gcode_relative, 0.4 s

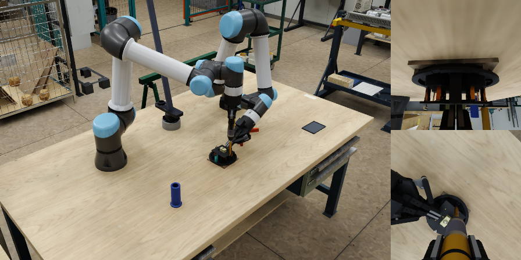R 445 -24 219, -1 1 -100, 64 -77 -1, 30. L 404 23 71, -2 -85 -53, 100 -2 0, 2. Camera 1393 -1133 1067, -62 59 -52, 69 73 0

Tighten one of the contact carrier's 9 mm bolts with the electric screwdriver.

T1 G91 G1 X0.1 Y0.0 Z-2.2 A0.0 B0.0 C0.0 S0.2
T2 G91 G1 X0.0 Y0.0 Z-0.9 A0.0 B0.0 C0.0 S3.3
